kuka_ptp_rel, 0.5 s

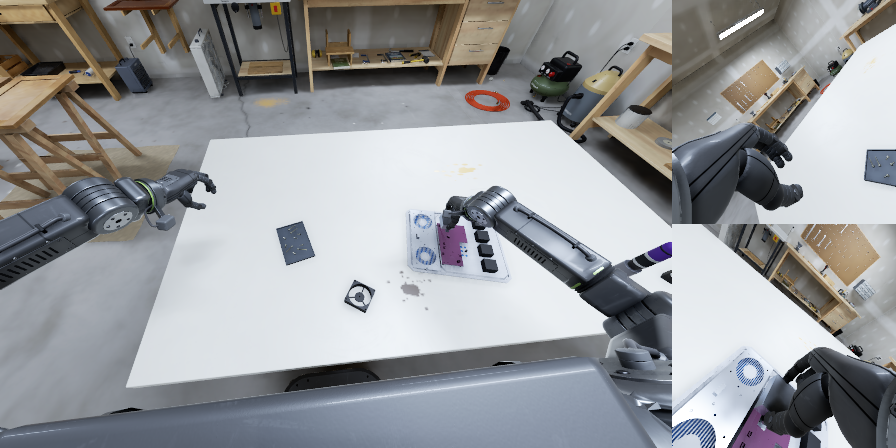R joints 17 59 -31 100 34 -57 46, 518 -382 879, 0 0 -100, 97 -23 0, 22, tips 13 16 104, 13 63 105, 5 38 53, -9 36 47, -18 35 43. L joints 58 74 -71 115 52 -29 31, 541 261 1025, 31 -15 -94, -85 40 -34, 28, tips 13 -19 105, 20 -60 105, 5 -60 105, -8 -34 55, -17 -33 50. Torso joints 789. Base. Head -6 54. Camera 126 -6 1449, 58 -6 -81, -10 -99 0

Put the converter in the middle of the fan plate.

R: PTP_REL {A1 -0.03, A2 0.03, A3 0.01, A4 -0.06, A5 0.07, A6 0.09, A7 -0.04}
R: GRIP(7.0)
L: PTP_REL {A1 0.01, A2 -0.05, A3 0.03, A4 0.05, A5 -0.11, A6 -0.10, A7 0.10}
SET_base({forward 2.4, left 38.3, turn_left 0.00})
